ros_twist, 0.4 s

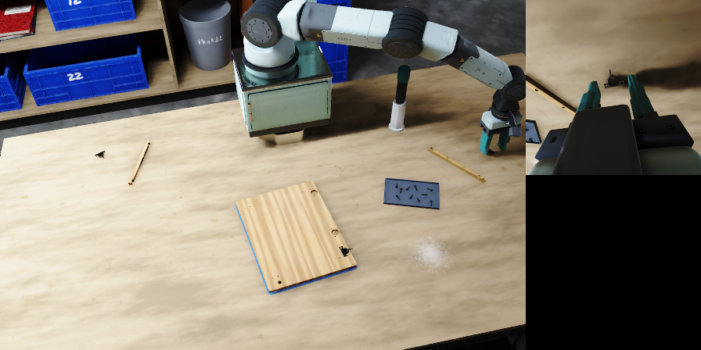R 282 558 30, 0 0 -100, -4 100 0, 46. Camera 1352 -247 1173, -70 9 -71, 18 98 -6

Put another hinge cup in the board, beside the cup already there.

twist: {linear: {x: 0.011, y: -0.001, z: -0.031}, angular: {x: 0.00, y: 0.00, z: 0.02}}
gripper: {position: 0.046}
